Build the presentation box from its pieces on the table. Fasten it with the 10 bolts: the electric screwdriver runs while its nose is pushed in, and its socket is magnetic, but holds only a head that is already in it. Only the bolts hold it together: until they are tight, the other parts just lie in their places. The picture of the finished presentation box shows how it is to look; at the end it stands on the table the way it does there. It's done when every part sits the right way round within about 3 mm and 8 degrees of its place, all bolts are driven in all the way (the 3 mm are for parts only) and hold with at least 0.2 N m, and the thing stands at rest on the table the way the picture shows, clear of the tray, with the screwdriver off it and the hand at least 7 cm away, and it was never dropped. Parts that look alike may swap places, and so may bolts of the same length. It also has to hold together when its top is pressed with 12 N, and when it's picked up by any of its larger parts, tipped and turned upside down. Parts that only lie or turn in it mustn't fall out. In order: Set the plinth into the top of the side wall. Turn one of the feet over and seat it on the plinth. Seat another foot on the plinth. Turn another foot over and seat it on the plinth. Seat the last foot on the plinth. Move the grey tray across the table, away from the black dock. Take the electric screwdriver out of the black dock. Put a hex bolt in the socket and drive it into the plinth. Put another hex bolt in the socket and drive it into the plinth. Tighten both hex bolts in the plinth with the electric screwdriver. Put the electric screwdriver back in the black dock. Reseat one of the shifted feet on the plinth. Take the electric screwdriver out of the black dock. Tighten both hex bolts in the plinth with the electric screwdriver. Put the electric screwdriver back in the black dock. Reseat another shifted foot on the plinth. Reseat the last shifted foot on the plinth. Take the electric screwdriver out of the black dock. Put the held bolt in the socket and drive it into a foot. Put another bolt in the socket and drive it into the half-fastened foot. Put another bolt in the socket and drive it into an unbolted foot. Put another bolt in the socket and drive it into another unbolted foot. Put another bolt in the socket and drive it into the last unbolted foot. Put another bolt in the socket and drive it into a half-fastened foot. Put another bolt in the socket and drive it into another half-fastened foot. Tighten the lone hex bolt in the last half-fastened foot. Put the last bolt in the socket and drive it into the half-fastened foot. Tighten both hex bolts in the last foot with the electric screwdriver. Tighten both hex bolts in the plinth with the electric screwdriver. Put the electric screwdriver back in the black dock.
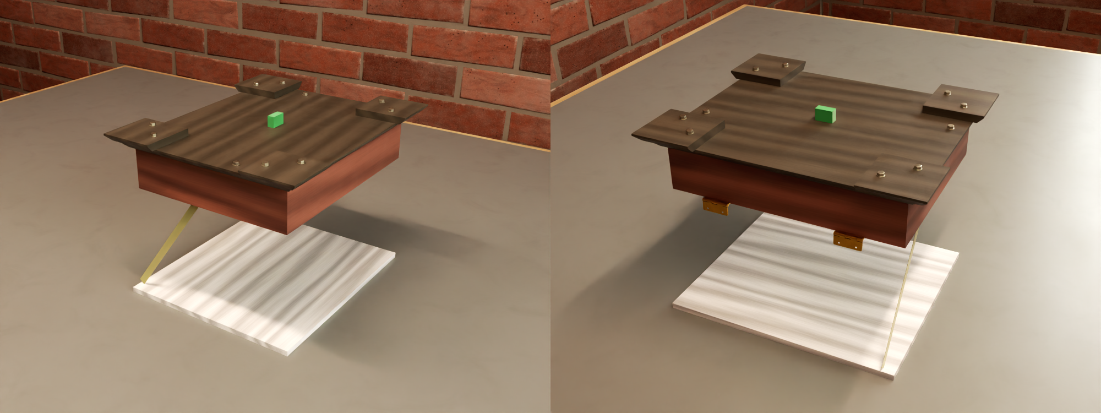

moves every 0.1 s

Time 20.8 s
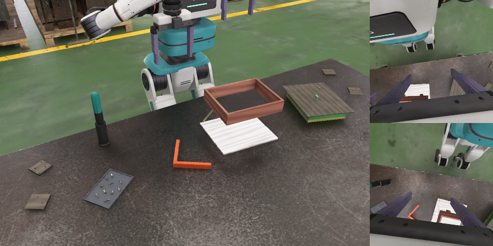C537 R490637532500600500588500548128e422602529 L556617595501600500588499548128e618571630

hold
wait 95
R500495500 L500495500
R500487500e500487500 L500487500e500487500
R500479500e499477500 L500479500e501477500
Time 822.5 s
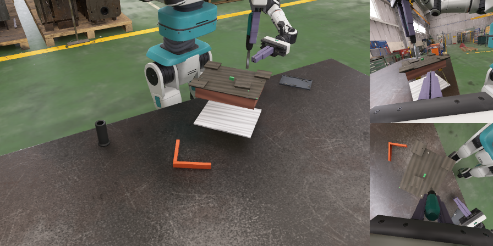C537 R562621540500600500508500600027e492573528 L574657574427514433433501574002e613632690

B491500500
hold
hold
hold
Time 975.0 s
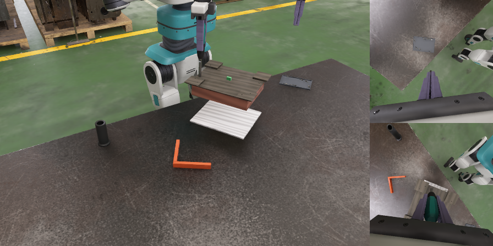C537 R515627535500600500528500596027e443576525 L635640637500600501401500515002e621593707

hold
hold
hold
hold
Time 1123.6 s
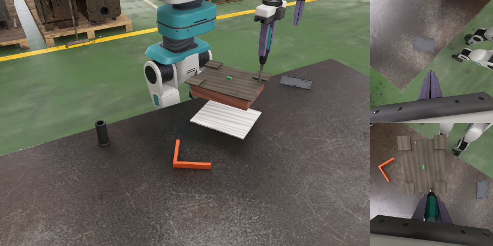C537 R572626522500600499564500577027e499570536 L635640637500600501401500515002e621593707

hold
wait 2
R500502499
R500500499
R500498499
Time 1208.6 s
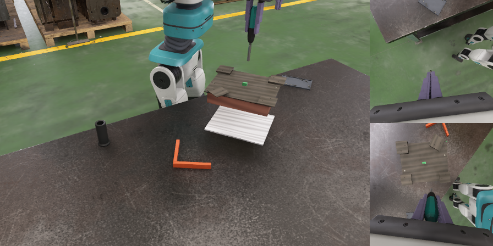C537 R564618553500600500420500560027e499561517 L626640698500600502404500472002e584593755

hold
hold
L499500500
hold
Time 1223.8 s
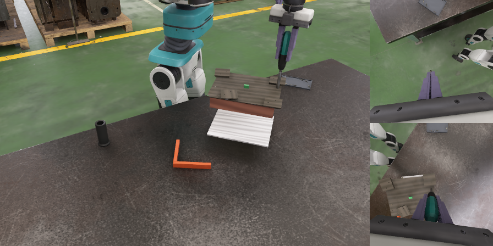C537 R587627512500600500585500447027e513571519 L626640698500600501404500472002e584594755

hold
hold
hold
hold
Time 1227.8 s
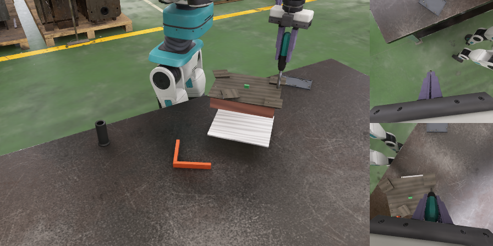C537 R587628511500600500585500448026e513572519 L626640698500600501404500472002e584594755

R501504499
R500501498499502500473
R500497499
R500498499
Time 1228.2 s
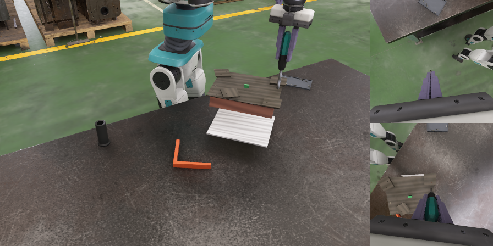C537 R587627511500600499585500448027e513571519 L626640698500600501404500472002e584594755

hold
hold
hold
hold
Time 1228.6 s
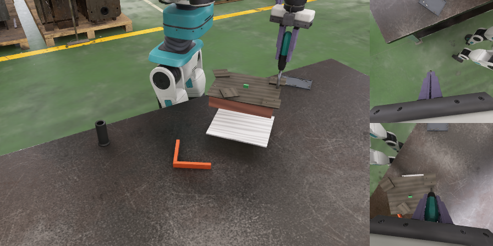C537 R587627511498600500585501447027e514571519 L626640698500600501404500472002e584594755

hold
hold
hold
hold
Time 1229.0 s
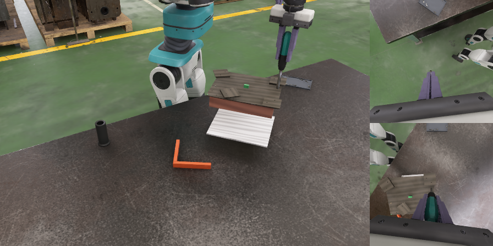C537 R587627511500600501585501447027e513572519 L626640698500600501404500472002e584594755

hold
hold
hold
hold
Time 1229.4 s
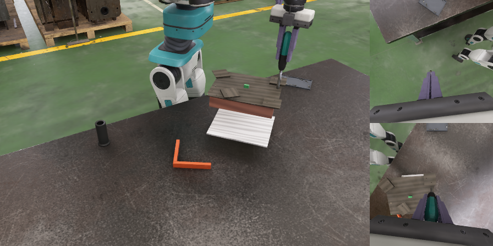C537 R587627511499600499585500447027e513571519 L626640698500600501404500472002e584594755

hold
hold
R501499500500500499500
hold
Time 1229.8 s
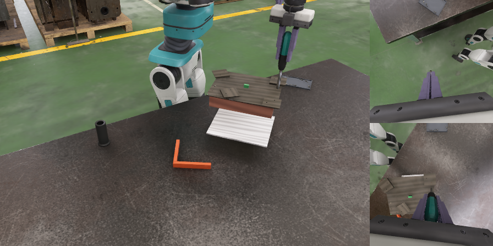C537 R587627511500600500585500447026e513571519 L626640698500600501404500472002e584594755

hold
hold
R500500500
hold
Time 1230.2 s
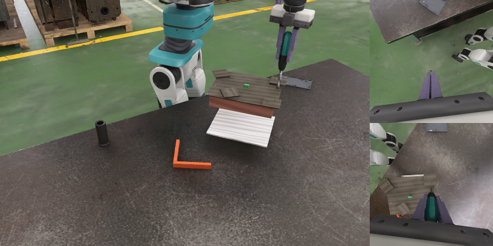C537 R587627511499600500585501447027e513571519 L626640698500600501404500472002e584594755

hold
hold
hold
R500499500
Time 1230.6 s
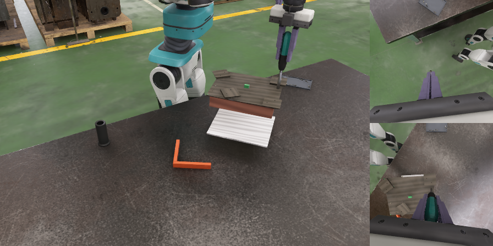C537 R587627511501600500585499447026e512572519 L626640698500600501404500472002e584594755

hold
hold
hold
hold
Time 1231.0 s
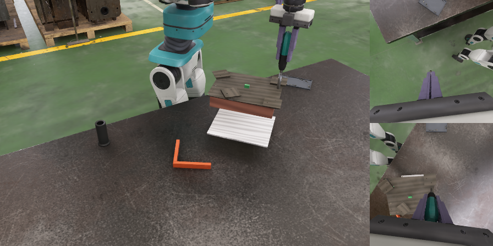C537 R587627511501600500585499447027e513572519 L626640698500600501404500472002e584594755

hold
R499500500
R499500500
hold
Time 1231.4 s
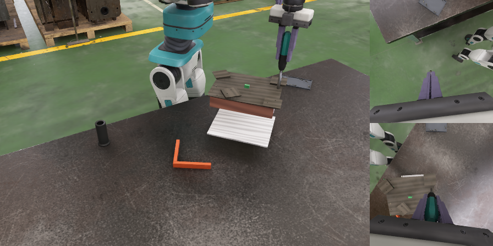C537 R587627511501600499585499447027e512572519 L626640698500600501404500472002e584594755

R500499500
hold
R499502500
R497506499
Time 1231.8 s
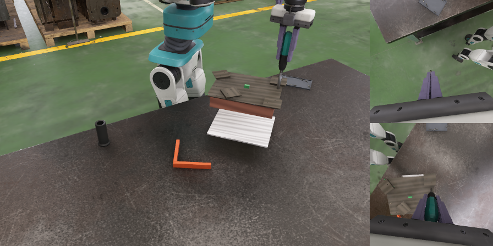C537 R587627511500600499585500447027e513571519 L626640698500600501404500472002e584594755

R497508498
hold
R500503500
R500498500
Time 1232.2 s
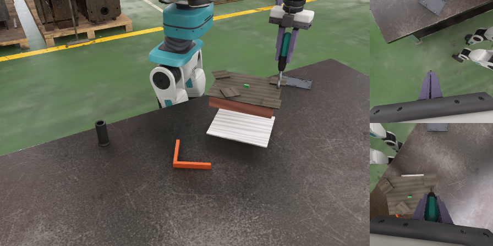C537 R587628511500600500586500448027e513572519 L626640698500600501404500472002e584594755

R499497499
hold
R500499499
hold
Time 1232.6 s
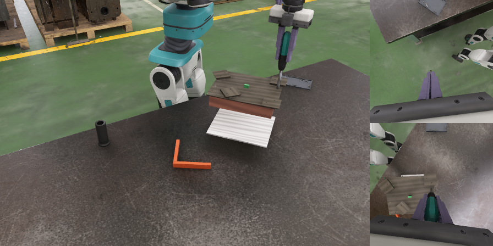C537 R587627511501600500585499447027e512572519 L626640698500600501404500472002e584594755

R500500500
R500499500
hold
hold
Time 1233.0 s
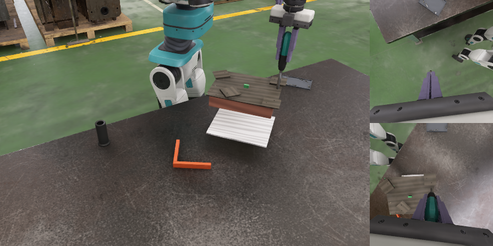C537 R587627511500600500585500447027e513572519 L626640698500600501404500472002e584594755

hold
hold
R500500500
R500499501
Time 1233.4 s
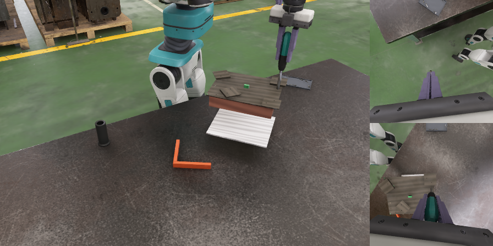C537 R587627510501600500585499447027e512572519 L626640698500600501404500472002e584594755

R500500500
R500503501
R499507500e499499499
R500507500
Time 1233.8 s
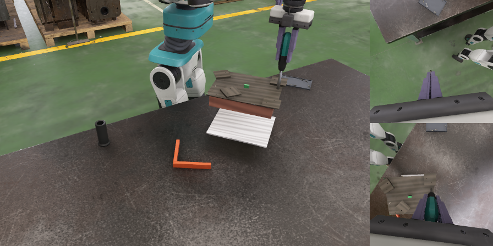C537 R587628511501600500585499447027e512572518 L626640698500600501404500472002e584594755

hold
R500503500
R499500499
R499500499
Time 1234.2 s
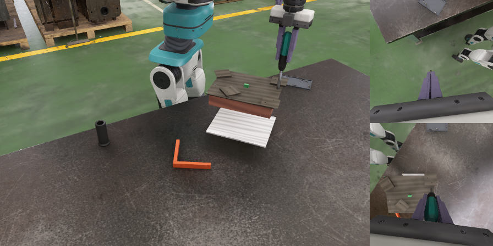C537 R587627510500600499585500447027e512571519 L626640698500600501404500472002e584594755

R499499500
hold
R500499500
hold
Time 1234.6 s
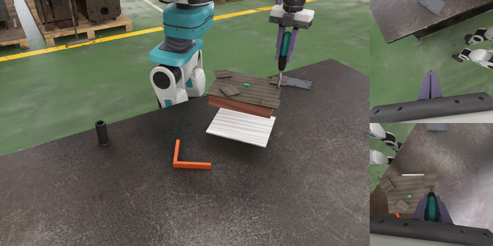C537 R587627510500600501585500447026e512571519 L626640698500600501404500472002e584594755

hold
hold
hold
hold
